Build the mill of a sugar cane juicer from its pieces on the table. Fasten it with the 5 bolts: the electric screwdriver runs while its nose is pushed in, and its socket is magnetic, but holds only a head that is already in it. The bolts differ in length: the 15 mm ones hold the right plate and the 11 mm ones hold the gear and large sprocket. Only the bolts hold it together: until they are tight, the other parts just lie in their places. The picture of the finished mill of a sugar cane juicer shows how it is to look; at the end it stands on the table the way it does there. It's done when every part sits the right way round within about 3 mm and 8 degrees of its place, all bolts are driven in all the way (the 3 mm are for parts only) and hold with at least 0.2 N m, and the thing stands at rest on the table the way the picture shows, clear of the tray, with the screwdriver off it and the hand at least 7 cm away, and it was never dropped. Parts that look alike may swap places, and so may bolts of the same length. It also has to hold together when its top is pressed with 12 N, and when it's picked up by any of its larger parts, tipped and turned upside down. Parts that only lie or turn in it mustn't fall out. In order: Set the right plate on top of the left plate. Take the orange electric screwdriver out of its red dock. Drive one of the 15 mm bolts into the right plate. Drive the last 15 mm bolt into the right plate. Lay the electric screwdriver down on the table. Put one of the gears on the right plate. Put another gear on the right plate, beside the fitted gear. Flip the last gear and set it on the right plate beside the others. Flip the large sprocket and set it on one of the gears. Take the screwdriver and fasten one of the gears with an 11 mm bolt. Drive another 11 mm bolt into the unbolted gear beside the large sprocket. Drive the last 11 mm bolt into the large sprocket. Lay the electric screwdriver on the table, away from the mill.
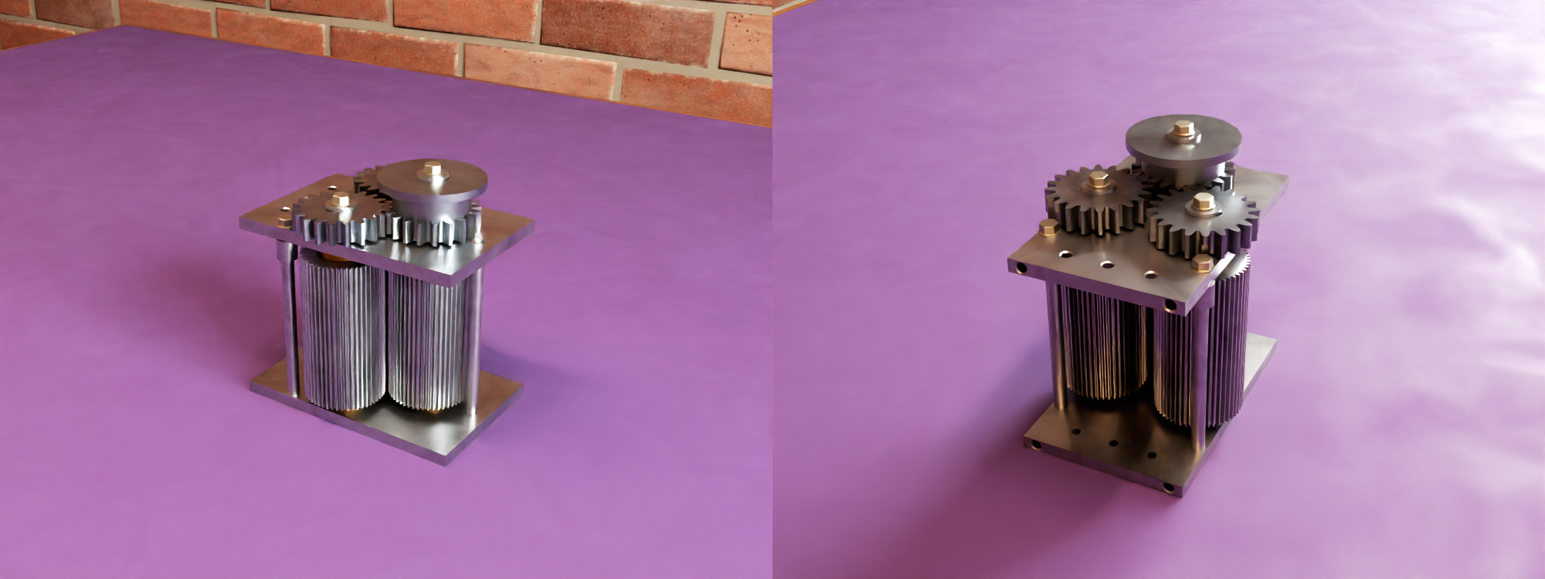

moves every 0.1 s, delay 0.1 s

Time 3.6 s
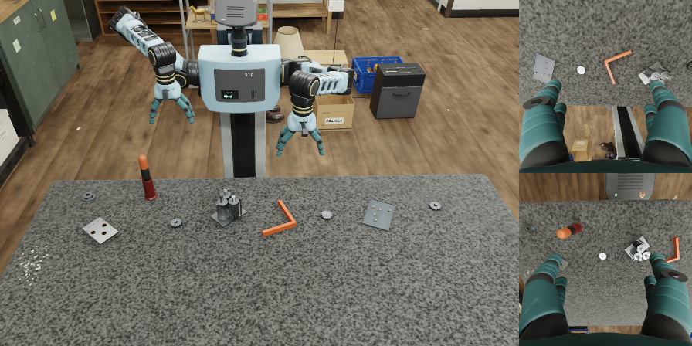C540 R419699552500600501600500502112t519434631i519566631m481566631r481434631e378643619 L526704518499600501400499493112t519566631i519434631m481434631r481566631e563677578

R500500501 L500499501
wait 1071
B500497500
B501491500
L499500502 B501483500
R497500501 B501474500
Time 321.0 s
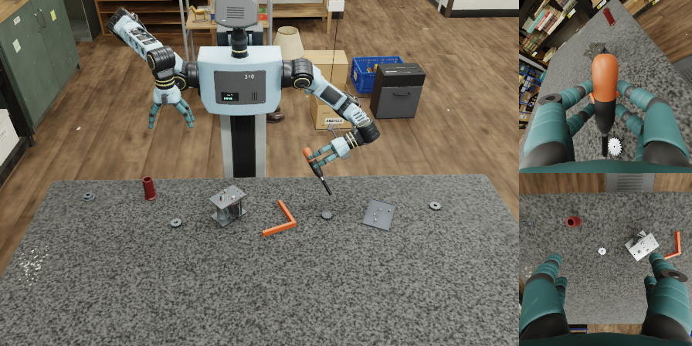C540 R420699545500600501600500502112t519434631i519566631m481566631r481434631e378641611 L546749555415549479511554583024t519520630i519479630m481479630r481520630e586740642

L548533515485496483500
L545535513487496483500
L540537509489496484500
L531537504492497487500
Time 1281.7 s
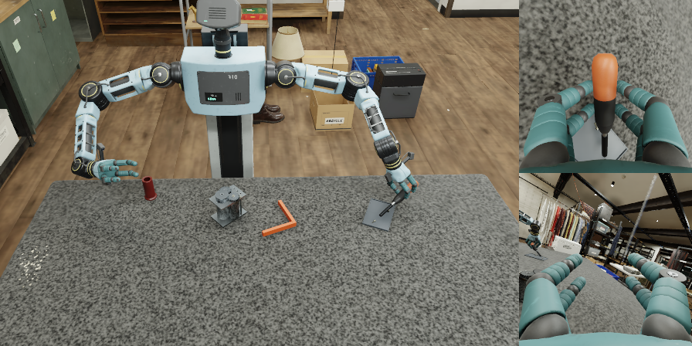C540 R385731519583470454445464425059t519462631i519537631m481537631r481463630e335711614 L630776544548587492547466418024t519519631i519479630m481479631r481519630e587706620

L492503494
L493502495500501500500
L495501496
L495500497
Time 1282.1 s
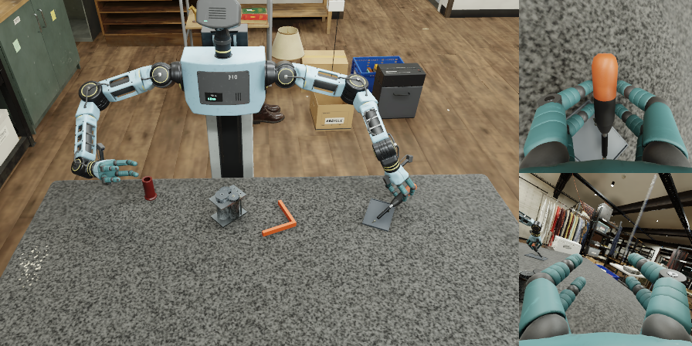C540 R385731519583470454445464425059t519462631i519537631m481537631r481463630e335711614 L628777542548588492546467418024t519519631i519479630m481479631r481519630e586708619

L496499498
L496499499
L497500499
L497500499e500500497
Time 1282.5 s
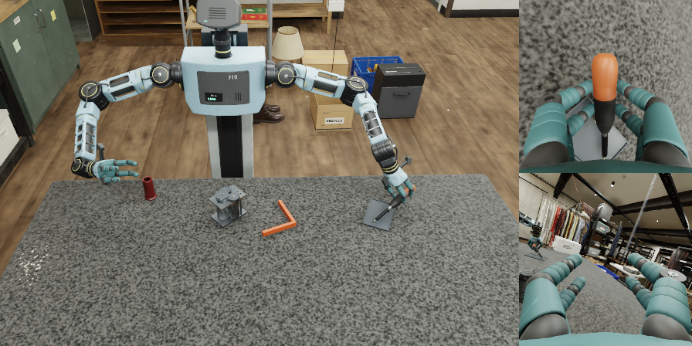C540 R385731519583470454445464425059t519462631i519537631m481537631r481463630e335711614 L627777541548587491545467417024t519519631i519479630m481479631r481519630e586709619

L497500499
L497499499
L496498500
L496498500
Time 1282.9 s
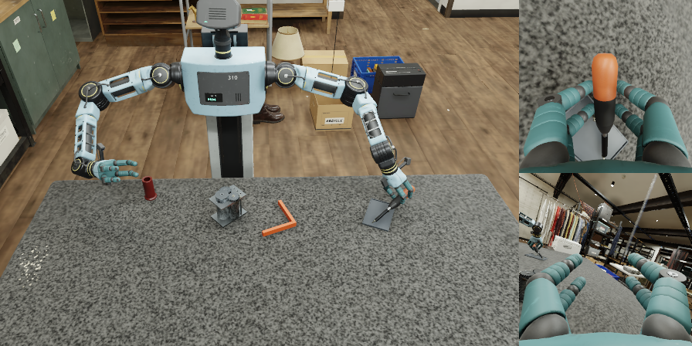C540 R385731519583470454445464425059t519462631i519537631m481537631r481463630e335711614 L626778540548587491545467417024t519519631i519479630m481479631r481519630e586710618

L497499500
L497499500
L497500499
hold
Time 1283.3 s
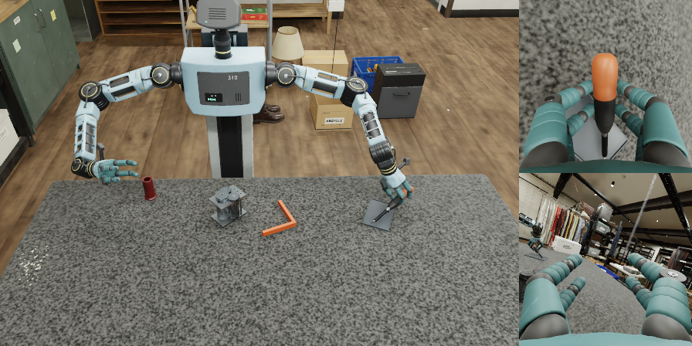C540 R385731519583470454445464425059t519462631i519537631m481537631r481463630e335711614 L625778540548587491545467417024t519519631i519479630m481479631r481519630e586710618

L498499500
L499497501
L500495502
L501495503
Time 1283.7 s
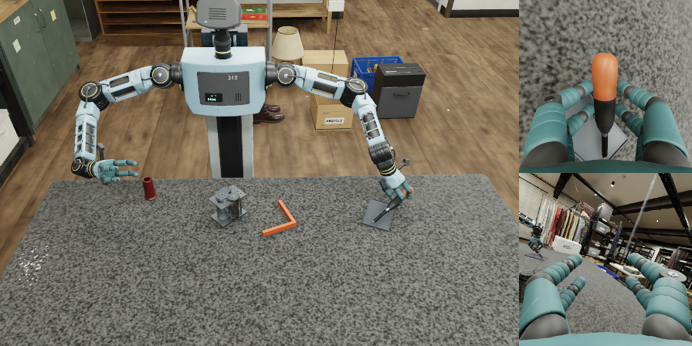C540 R385731519583470454445464425059t519462631i519537631m481537631r481463630e335711614 L625778540548587491545467417024t519519631i519479630m481479631r481519630e586710618

L504495504
L507495506
L510493508
L511492509i499536480
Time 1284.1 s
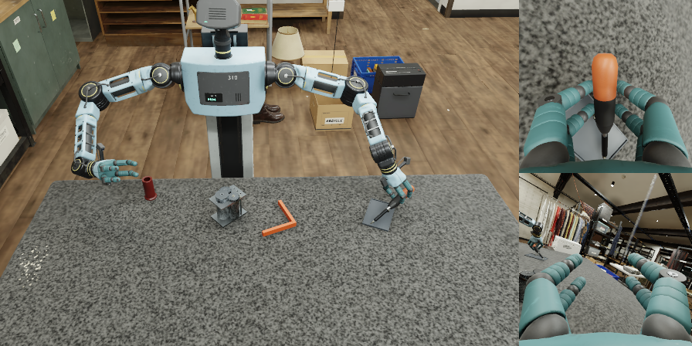C540 R385731519583470454445464425059t519462631i519537631m481537631r481463630e335711614 L626777541548587491545467417024t519519631i519479630m481479631r481519630e586708619

L510492508i499536480
L507493507m499537479r499465480
L504495505i499536481m499537479r499465480
Li499536481m499537479r499465480
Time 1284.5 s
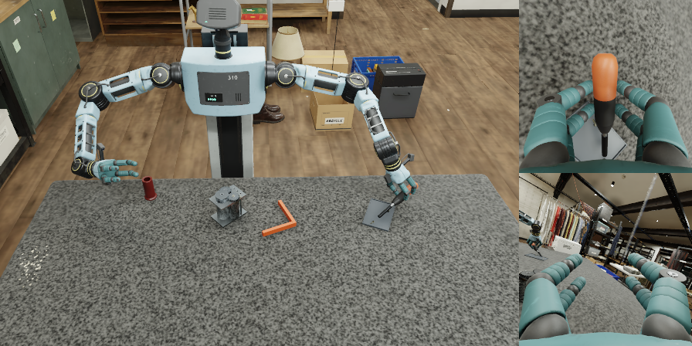C540 R385731519583470454445464425059t519462631i519537631m481537631r481463630e335711614 L630775543548587491545467417024t519519631i519479630m481479631r481519630e587706620

Li499536481m499537479r499465480
Li499536481m499537479r499465480
Li499536481m499537479r499465480
Li499536481m499537479r499465480
Li499536481m499537479r499465480
Li499536481m499537479r499465480
Li499536481m499537479r499465480
Li499536481m499537479r499465480
Li499536481m499537479r499465480
Li499536481m499537479r499465480
Li499536481m499537479r499465480
Li499536481m499537479r499465480
Li499536481m499537479r499465480
Li499536481m499537479r499465480
Li499536481m499537479r499465480
Li499536481m499537479r499465480
Li499536481m499537479r499465480
Li499536481m499537479r499465480
Li499536481m499537479r499465480
Li499536481m499537479r499465480
Li499536481m499537479r499465480
Li499536481m499537479r499465480
Li499536481m499537479r499465480
Li499536481m499537479r499465480
Li499536481m499537479r499465480
Li499536481m499537479r499465480
Li499536481m499537479r499465480
Li499536481m499537479r499465480
Li499536481m499537479r499465480
Li499536481m499537479r499465480
Li499536481m499537479r499465480
Li499536481m499537479r499465480
Li499536481m499537479r499465480
Li499536481m499537479r499465480
Li499536481m499537479r499465480
Li499536481m499537479r499465480
Li499536481m499537479r499465480
Li499536481m499537479r499465480
Li499536481m499537479r499465480
Li499536481m499537479r499465480
Li499536481m499537479r499465480
Li499536481m499537479r499465480
Li499536481m499537479r499465480
Li499536481m499537479r499465480
Li499536481m499537479r499465480
Li499536481m499537479r499465480
Li499536481m499537479r499465480
Li499536481m499537479r499465480
Lt500476490i499536481m499537479r499465480
Li499536481m499537479r499465480
Li499536481m499537479r499465480
Li499536481m499537479r499465480
Li499536481m499537479r499465480
Li499536481m499537479r499465480
Li499536481m499537479r499465480
Li499536481m499537479r499465480
Li499536481m499537479r499465480
Li499536481m499537479r499465480
Li499536481m499537479r499465480
Li499536481m499537479r499465480
Li499536481m499537479r499465480
Li499536481m499537479r499465480
Li499536481m499537479r499465480
Li499536481m499537479r499465480
Li499536481m499537479r499465480
Li499536481m499537479r499465480
Li499536481m499537479r499465480
Li499536481m499537479r499465480
Li499536481m499537479r499465480
Li499536481m499537479r499465480
Li499536481m499537479r499465480
Li499536481m499537479r499465480
Li499536481m499537479r499465480
Li499536481m499537479r499465480
Li499536481m499537479r499465480
Li499536481m499537479r499465480
Li499536481m499537479r499465480
Li499536481m499537479r499465480
Li499536481m499537479r499465480
Li499536481m499537479r499465480
Li499536481m499537479r499465480
Li499536481m499537479r499465480
Li499536481m499537479r499465480
Li499536481m499537479r499465480
Li499536481m499537479r499465480
Li499536481m499537479r499465480
Li499536481m499537479r499465480
Li499536481m499537479r499465480
Li499536481m499537479r499465480
Li499536481m499537479r499465480
L498499501500501500500i499536480m499537478r499465480
L496500499499501500500i499536480m499537478r499465480
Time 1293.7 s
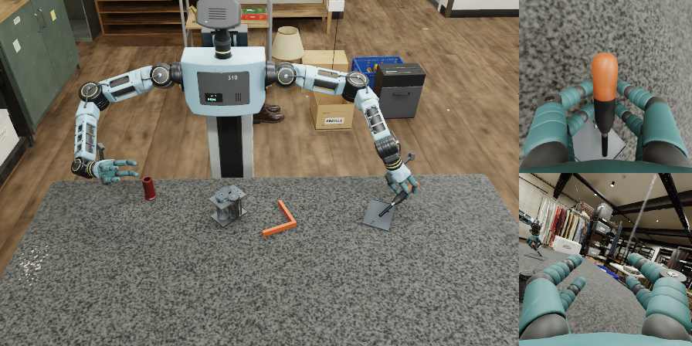C540 R385731519583470454445464425059t519462631i519537631m481537631r481463630e335711614 L630775543548587491545467417024t519519631i519479630m481479631r481519630e587705620

L494501497498502499500i499536481m499537479r499465480
L493502495497502499500i499536481m499537479r499465480
L492503495497502499500i499536481m499537479r499465480
L492503495498502499500i499536480m499537478r499465480
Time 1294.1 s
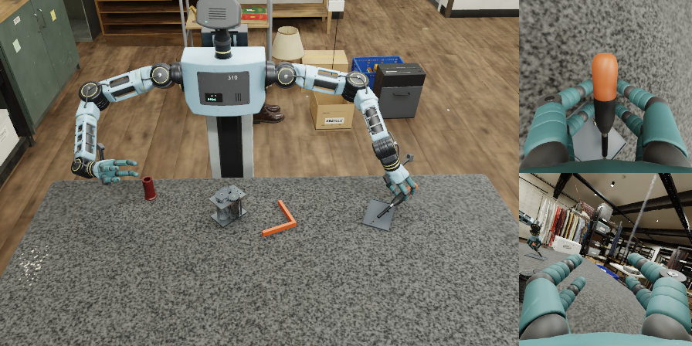C540 R385731519583470454445464425059t519462631i519537631m481537631r481463630e335711614 L629776542548587489543465417024t519519631i519479630m481479631r481519630e587705620

L492503496498502499500i499536480m499537478r499465480
L493501497i499536481m499537479r499465480
L495501498498501499500i499536481m499537479r499465480
L496500499i499536480m499537478r499465480
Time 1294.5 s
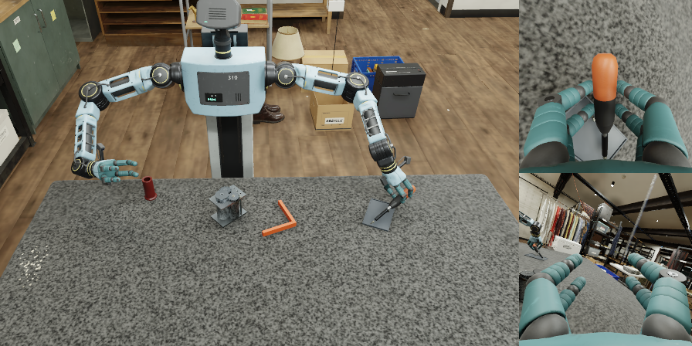C540 R385731519583470454445464425059t519462631i519537631m481537631r481463630e335711614 L626777540549586486541463417024t519519631i519479630m481479631r481519630e587706620

L497500499i499536480m499537478r499465480
Li499536480m499537478r499465480
L497499500i499536481m499537479r499465480
L497499500i499536481m499537479r499465480
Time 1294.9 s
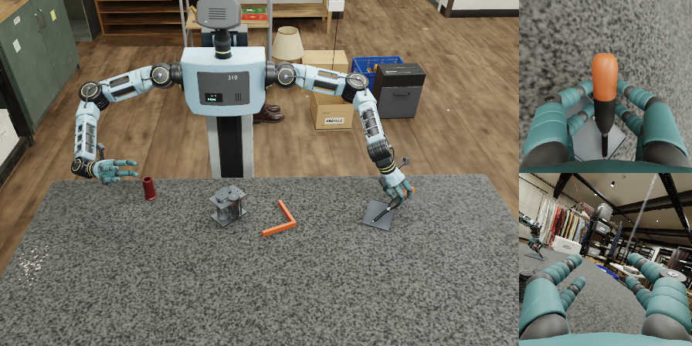C540 R385731519583470454445464425059t519462631i519537631m481537631r481463630e335711614 L626778540549586485541462417024t519519631i519479630m481479631r481519630e587707620

L496499500i499536480m499537478r499465480
L497499500i499536480m499537478r499465480
L497499499i499536480m499537478r499465480
L496499499i499536481m499537479r499465481
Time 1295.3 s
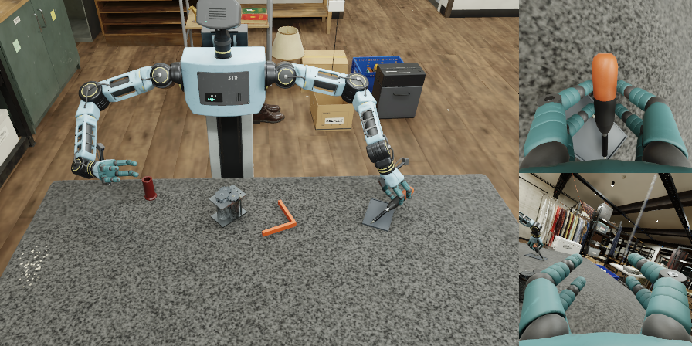C540 R385731519583470454445464425059t519462631i519537631m481537631r481463630e335711614 L625778539550586485541462417024t519519631i519479630m481479631r481519630e586707620

L496498499i499536481m499537479r499465481
L496499500i499536481m499537479r499465480
L496499500i499536481m499537479r499465480
L497499500i499536481m499537479r499465480
